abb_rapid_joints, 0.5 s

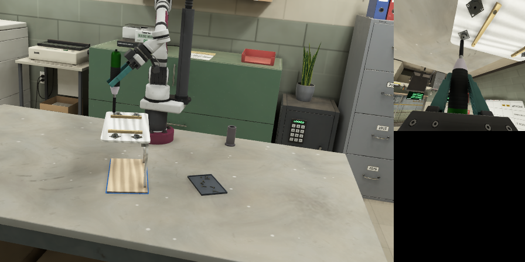R joints -15 -7 126 -72 70 82, 329 -85 312, 36 -62 -70, 86 50 -1, 35. Camera 1778 473 669, -94 -15 -32, -19 98 9
MoveAbsJ [-14.8,-7.4,126.1,-71.5,70.3,82.1], vmax, fine, tool0;
g_MoveTo 35.3;

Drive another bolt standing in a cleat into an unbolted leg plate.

MoveAbsJ [-14.8,-7.0,126.9,-71.8,69.4,83.7], vmax, fine, tool0;
g_MoveTo 25.6;
